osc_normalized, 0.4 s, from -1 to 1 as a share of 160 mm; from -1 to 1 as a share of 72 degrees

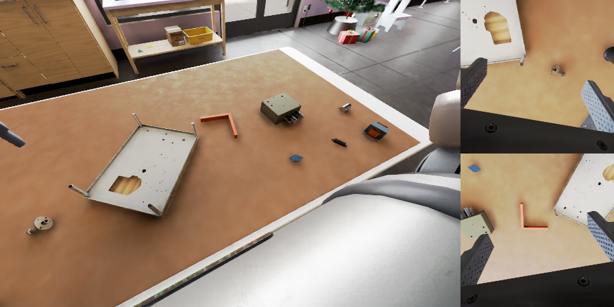R 380 -135 1247, 0 0 -100, -1 100 0, 110. L 365 255 1052, 0 0 -100, -52 86 0, 110. Base. Head -25 54. Camera 106 -32 1238, 53 -25 -81, -42 -91 0

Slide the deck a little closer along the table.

[-0.009, -0.022, -0.002, 0.003, -0.001, -0.003, -1.00, 0.018, -0.027, 0.002, -0.005, 0.002, -0.010, -1.00, 0.000, 0.000, 0.000, 0.000, 0.000]
